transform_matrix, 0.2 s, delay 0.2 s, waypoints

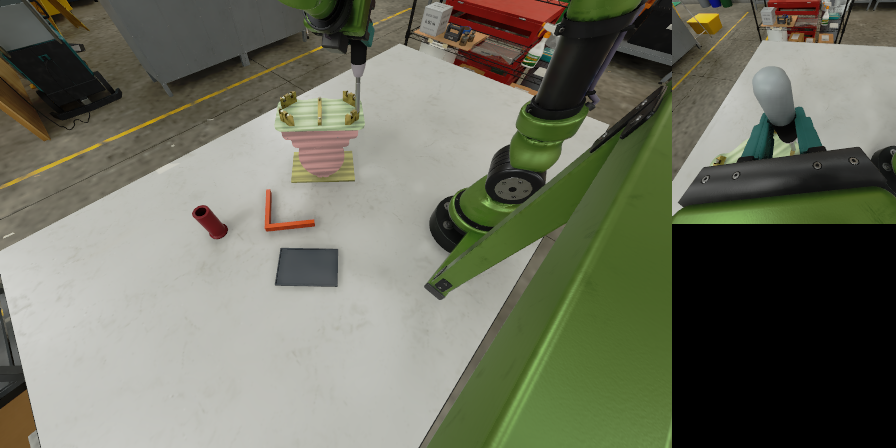R 369 51 1111, 25 -81 -53, -94 -34 7, 32. Camera 28 452 1291, 36 -36 -86, -71 -71 0
matrix: 0.241 -0.936 0.255 0.369 -0.475 -0.343 -0.811 0.051 0.846 0.074 -0.527 1.111; gripper: 0.032

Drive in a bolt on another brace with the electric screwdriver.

matrix: 0.254 -0.935 0.247 0.369 -0.470 -0.343 -0.814 0.052 0.845 0.091 -0.526 1.111; gripper: 0.022
